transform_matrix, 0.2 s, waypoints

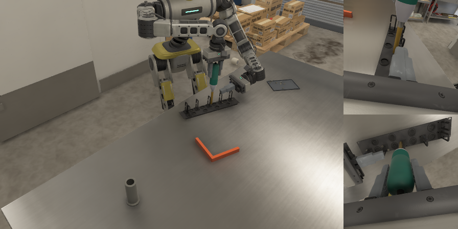R 464 -58 951, 0 0 -100, 0 -100 0, 36. L 456 4 836, 1 -98 -22, -100 -1 -1, 0. Base. Camera 1400 -678 1590, -72 32 -62, 40 92 0
right matrix: 1.000 0.002 -0.001 0.464 0.002 -1.000 -0.002 -0.058 -0.001 0.002 -1.000 0.951; gripper: 0.036
left matrix: -0.006 -1.000 0.007 0.456 -0.221 -0.005 -0.975 0.004 0.975 -0.007 -0.221 0.836; gripper: 0.000
base: 0.000 0.000 0.000

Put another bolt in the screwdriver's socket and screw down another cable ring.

right matrix: 1.000 0.008 -0.002 0.465 0.008 -1.000 0.002 -0.058 -0.002 -0.002 -1.000 0.949; gripper: 0.026
left matrix: -0.001 -1.000 0.005 0.456 -0.237 -0.005 -0.972 0.005 0.972 -0.003 -0.237 0.827
